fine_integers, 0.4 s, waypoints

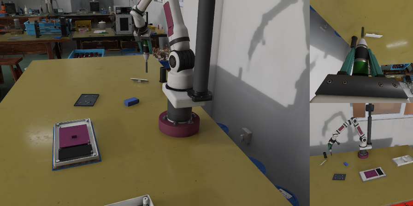R 42 -467 980, -26 -44 -86, 87 -49 -1, 37. Camera 314 918 1303, -20 -89 -41, -97 22 0
4231,-46654,98003,24205,14128,-6656,3689

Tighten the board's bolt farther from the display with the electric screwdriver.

15563,-36715,96647,21741,17074,-5784,0
